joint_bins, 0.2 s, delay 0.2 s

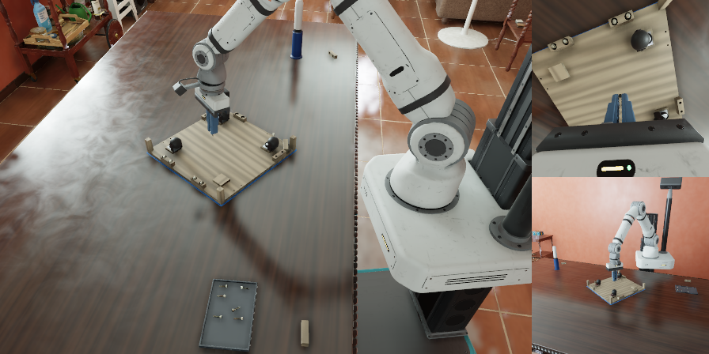R joints 34 39 99 4 40 -65, 537 -309 81, 6 1 -100, 47 -88 2, 5. Torso joints 455. Base. Camera 486 645 776, -7 -73 -68, -99 10 0

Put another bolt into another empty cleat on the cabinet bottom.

150 131 124 152 136 77 10 128 128 128 128
